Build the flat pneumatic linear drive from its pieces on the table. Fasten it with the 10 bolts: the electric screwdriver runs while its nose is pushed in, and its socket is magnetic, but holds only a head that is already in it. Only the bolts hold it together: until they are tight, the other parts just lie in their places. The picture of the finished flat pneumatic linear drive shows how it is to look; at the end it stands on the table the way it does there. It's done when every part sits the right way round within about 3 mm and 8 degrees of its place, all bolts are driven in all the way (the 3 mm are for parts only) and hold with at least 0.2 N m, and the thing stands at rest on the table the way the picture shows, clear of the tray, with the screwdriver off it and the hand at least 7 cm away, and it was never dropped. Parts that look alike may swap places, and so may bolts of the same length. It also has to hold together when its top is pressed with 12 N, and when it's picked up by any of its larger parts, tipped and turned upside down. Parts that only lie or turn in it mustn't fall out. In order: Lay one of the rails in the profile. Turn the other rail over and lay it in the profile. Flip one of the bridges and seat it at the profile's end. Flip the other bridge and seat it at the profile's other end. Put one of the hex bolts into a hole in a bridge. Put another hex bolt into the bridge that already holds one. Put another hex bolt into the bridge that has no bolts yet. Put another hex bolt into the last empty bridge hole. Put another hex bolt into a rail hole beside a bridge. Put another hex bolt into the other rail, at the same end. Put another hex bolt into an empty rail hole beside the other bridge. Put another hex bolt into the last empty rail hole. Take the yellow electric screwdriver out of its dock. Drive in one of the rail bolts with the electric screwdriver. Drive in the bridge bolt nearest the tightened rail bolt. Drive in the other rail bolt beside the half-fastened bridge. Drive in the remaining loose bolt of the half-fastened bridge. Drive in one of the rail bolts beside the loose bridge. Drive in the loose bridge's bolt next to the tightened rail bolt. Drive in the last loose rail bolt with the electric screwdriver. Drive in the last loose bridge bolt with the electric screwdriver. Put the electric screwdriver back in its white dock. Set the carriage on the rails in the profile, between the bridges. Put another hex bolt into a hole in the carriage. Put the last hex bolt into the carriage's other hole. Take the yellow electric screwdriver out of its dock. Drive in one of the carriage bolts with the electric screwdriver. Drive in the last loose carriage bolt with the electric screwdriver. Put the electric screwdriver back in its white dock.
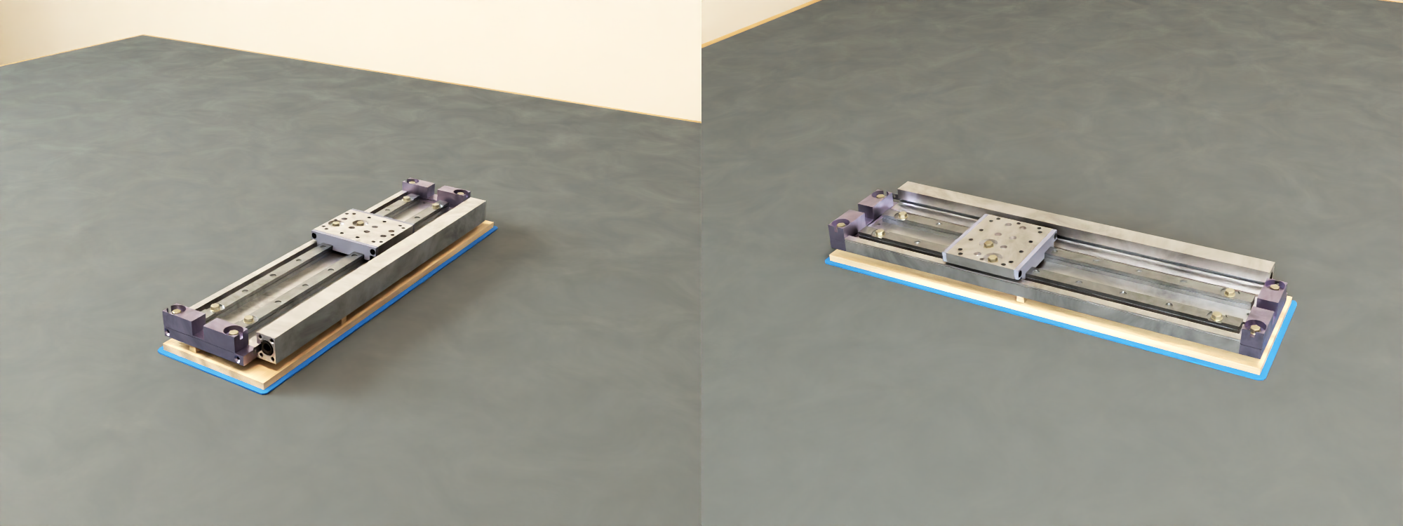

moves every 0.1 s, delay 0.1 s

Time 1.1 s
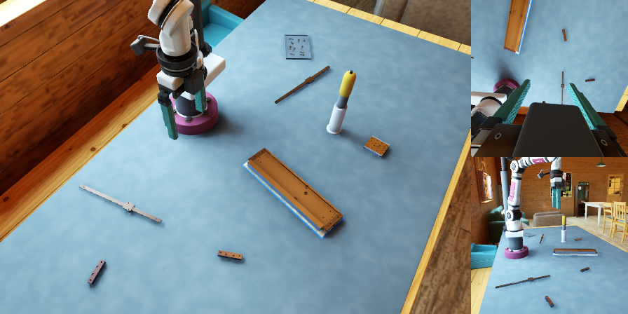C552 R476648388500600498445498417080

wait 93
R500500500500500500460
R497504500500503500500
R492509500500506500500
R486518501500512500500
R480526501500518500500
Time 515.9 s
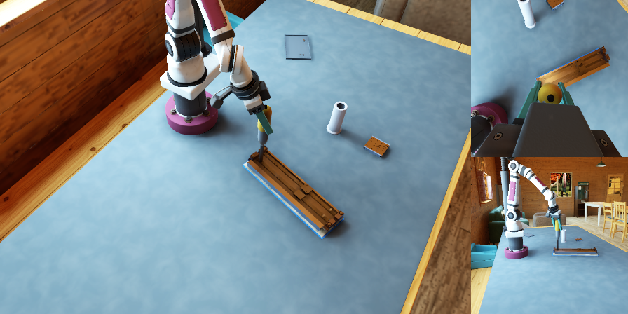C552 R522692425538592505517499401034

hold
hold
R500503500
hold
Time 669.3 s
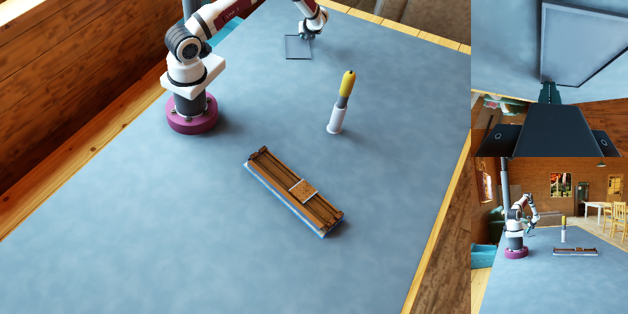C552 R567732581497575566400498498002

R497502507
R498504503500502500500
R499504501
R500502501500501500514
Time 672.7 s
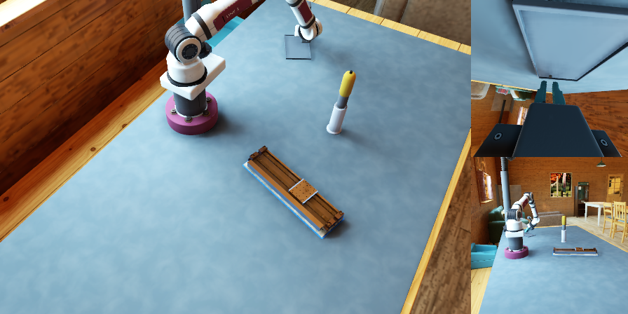C552 R566730581502562578400498504011

R500500500
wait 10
R500501500
R500504500500499500500
R500505500
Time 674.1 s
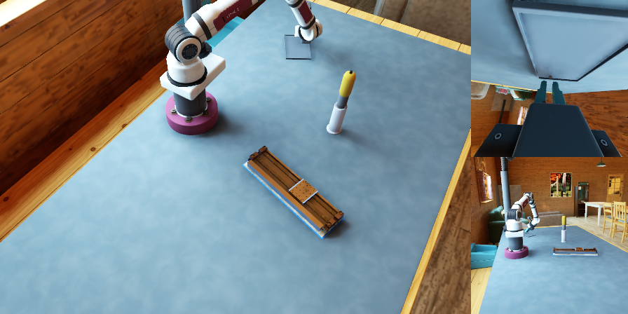C552 R566730581502562578400498504011

R500505500
R500505500
R500505500
R500503500
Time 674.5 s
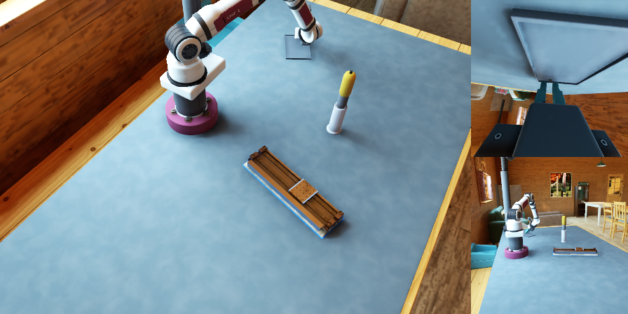C552 R566732581501562578400498503011

R500502500500500500488
hold
hold
hold
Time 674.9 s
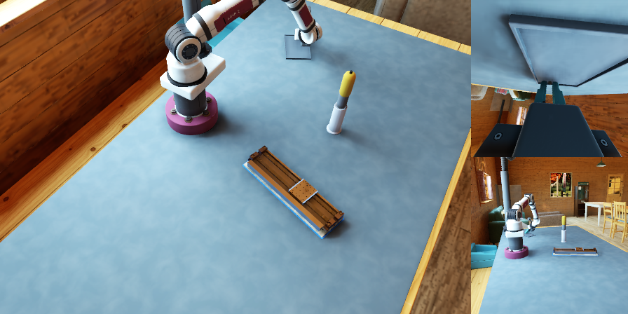C552 R566733581501562578400498503011

hold
R500498500
R500496500
R499492497
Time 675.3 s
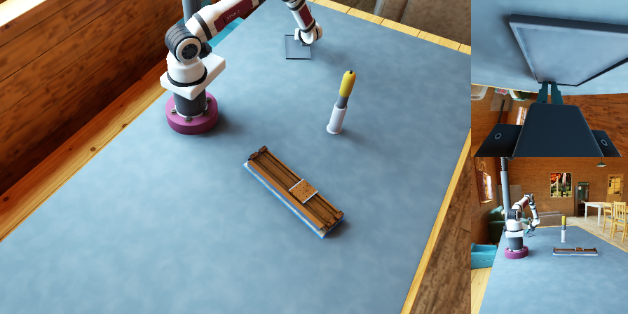C552 R566733581501562578400498503006

R498490493
R497491487
R497493482
R497496486
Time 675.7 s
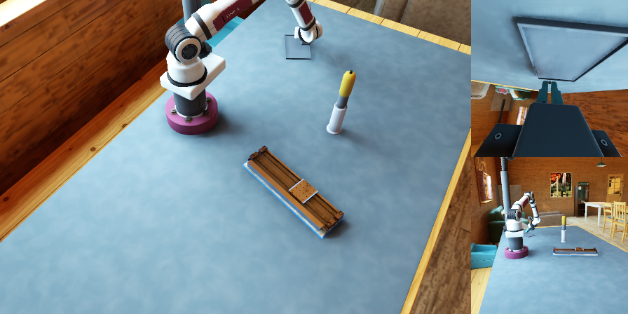C552 R565729577502562578400498503006

hold
R500500499
hold
hold
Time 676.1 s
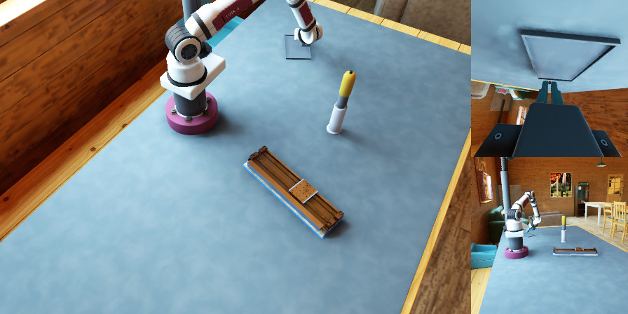C552 R564729575501562578400498503006

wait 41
R499500498
R496499493499501501500
R493498486498501501500
R488497476496502502500
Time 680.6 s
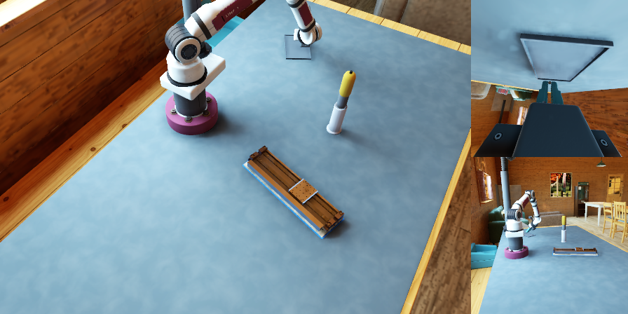C552 R563728573502563578400498504006

R483496467495502503500
R479495458493503504500
R476496453492503504500
R474496450491503505500
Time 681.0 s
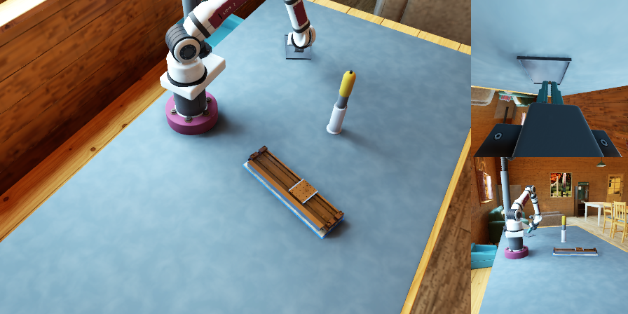C552 R556726558503568573401495509006

R473496449490503505500
R473495448489504506500
R473496448489505506500
R474496448488505506500
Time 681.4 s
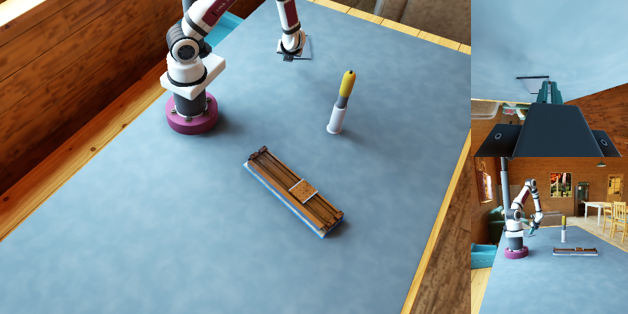C552 R546724536503578563402490516006

R474497448487505507500
R476498448486506507500
R478498446485506507500
R480497445484507508500
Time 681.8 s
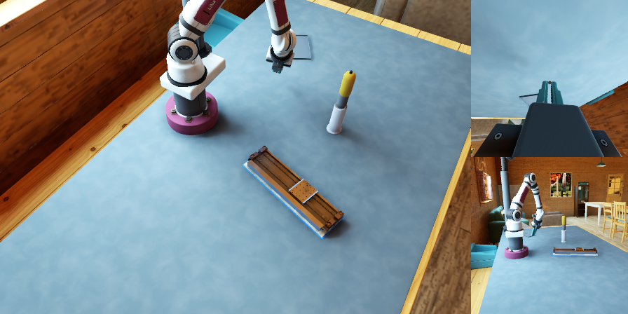C552 R535722514501587549405486527006

R482497444484507509500
R484497443483508509500
R488497441482508509500
R494498441481508509500
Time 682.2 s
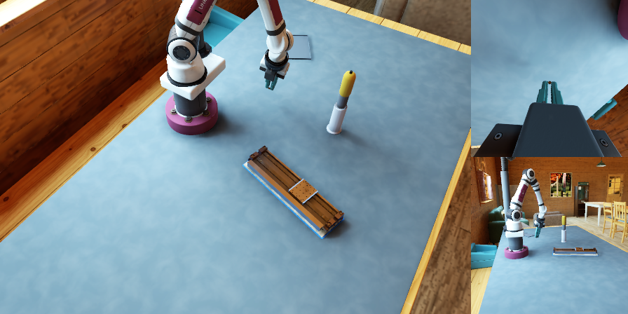C552 R528720488493596527411482542006

R499499441480508509500
R503500440481509508500
R508500439482508508500
R512500440482507508500
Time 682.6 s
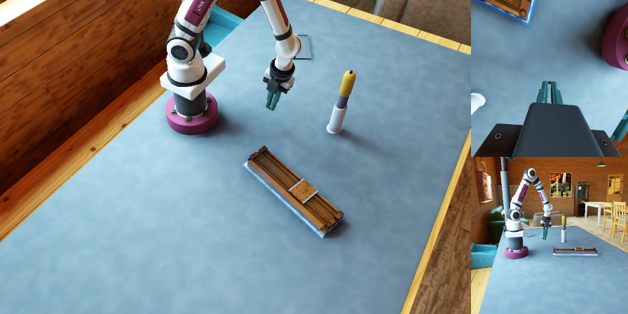C552 R529720463484598505419483557006

R516499442483507507500
R519499444484507506500
R520499446485506505500
R521500446486505505500
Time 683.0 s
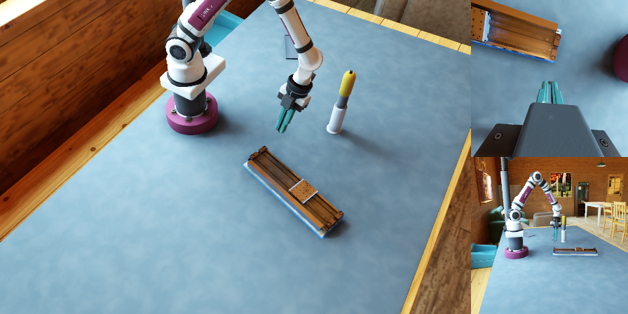C552 R536720440474596487427489567006

R520501446487505505500
R521502446488504505500
R522502448489504504500
R522503451490503503500
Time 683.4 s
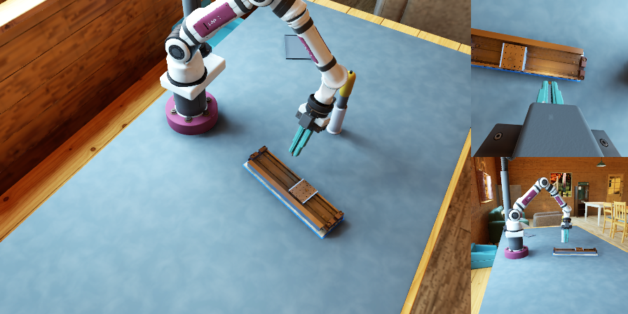C552 R544720421466591477432493573006

R519505456492503502500
R515507466493502502500
R511508477495501501500
R507508487497500500500
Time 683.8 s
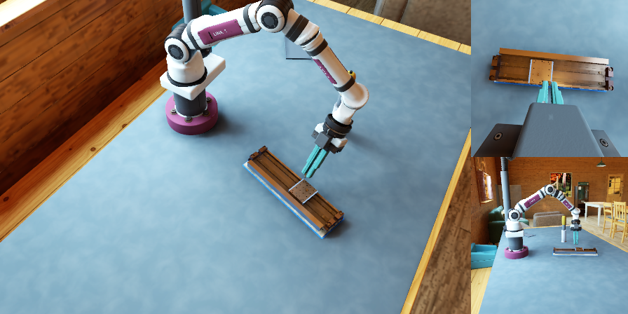C552 R551723405461587470436497577006

R503506494
hold
hold
hold
hold
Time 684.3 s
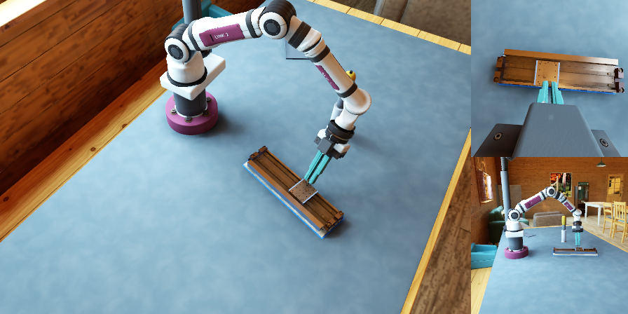C552 R552725403461587469436499576006

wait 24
R500502500
R500504499
R500505499
R500504499
R500504500
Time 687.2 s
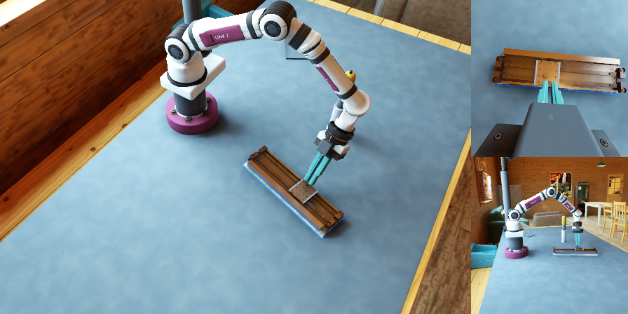C552 R552726403461587469436499577006

R500503500
R500502500
R500501500
hold
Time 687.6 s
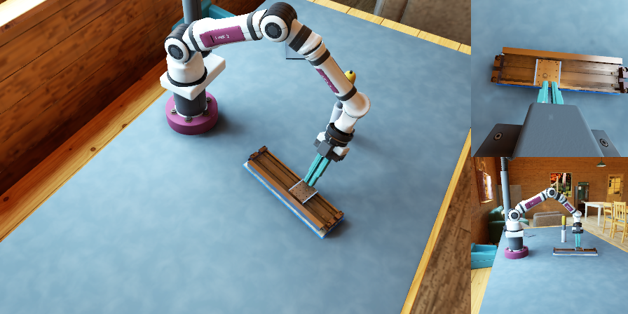C552 R552727402461587469436499577006

hold
hold
hold
R500501500
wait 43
R500500500500500500515
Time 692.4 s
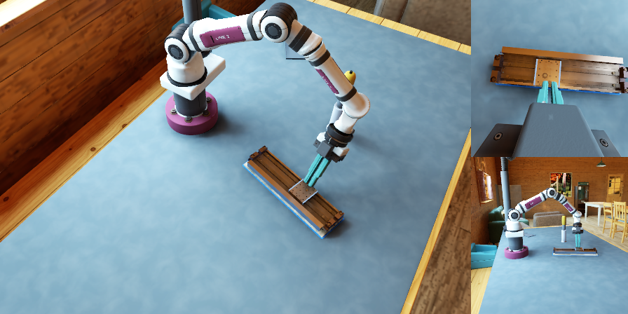C552 R552728403461587469436499576006

R500500500500500500504
hold
hold
hold
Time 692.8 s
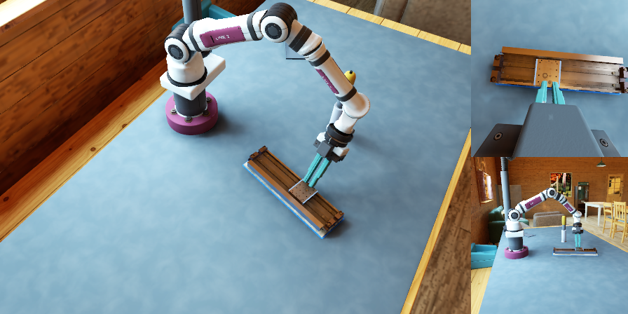C552 R552728403461587469436499576010

R500497500
R500492501
R501484502500499500500
R503476503500498500500
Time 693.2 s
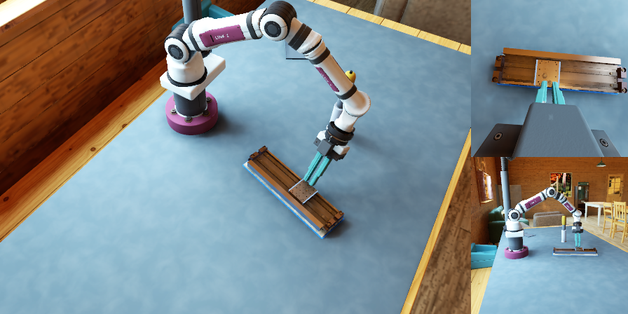C552 R552725403461587469435499576010

R505467506500494500500
R506460510501491500540
R509456515501487501540
R513455519502483501540
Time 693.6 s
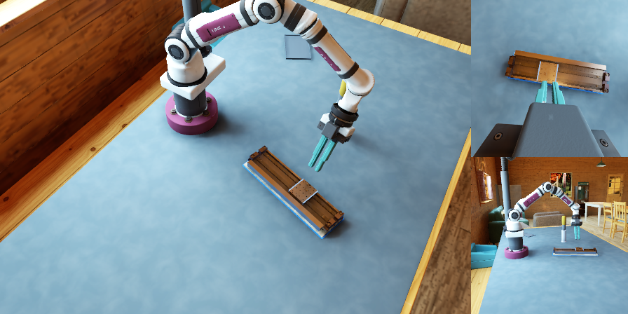C552 R554711406466587465428499569010

R516457523502480501540
R518458525502479500530
R519460526502478500500
R519460528503477501500
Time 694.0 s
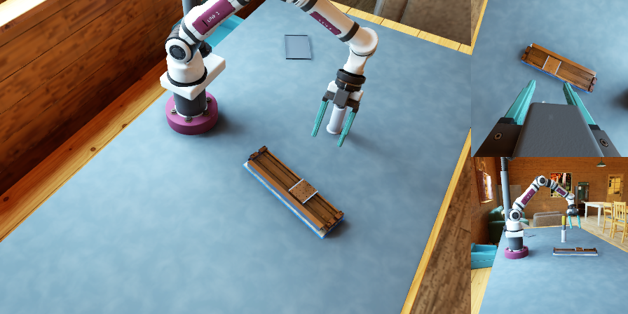C552 R561692416477588459411498545060

R519462531503475501500
R520464533503474500500
R520467535503474500500
R520470537503473500500
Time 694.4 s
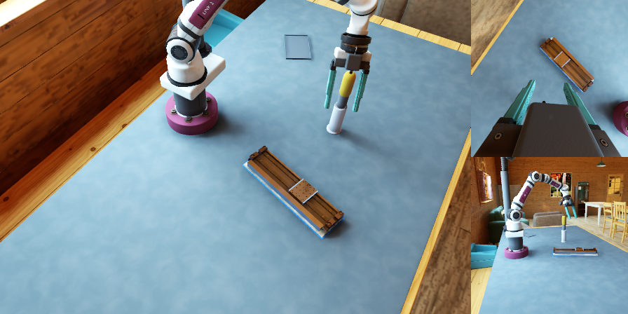C552 R569677429492589456401497510060

R519475537503472500500
R518480538503471500500
R517487539503472500500
R517493538503473500500
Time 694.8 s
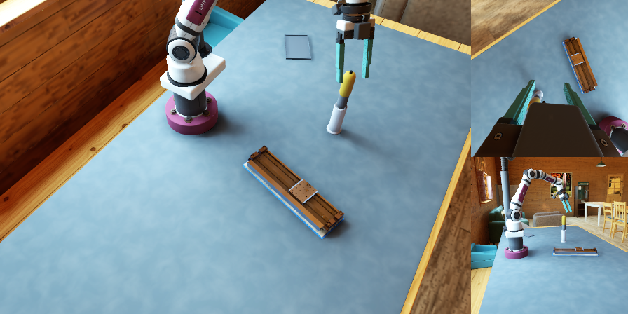C552 R576667445510591460405497470060

R514504533503477500500
R510514525503482500500
R506521516502488500500
R503525509501493499500
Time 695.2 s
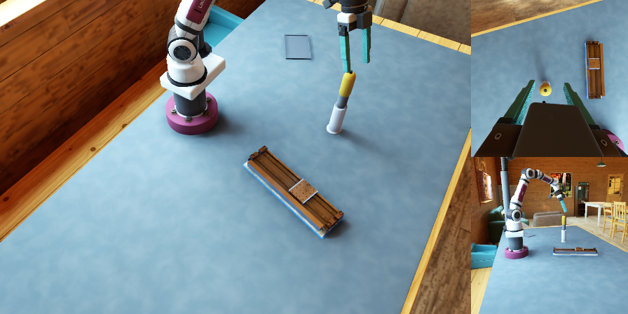C552 R581669457520592467418498443060

R501522505501497499500
R500516502
R500509501
hold
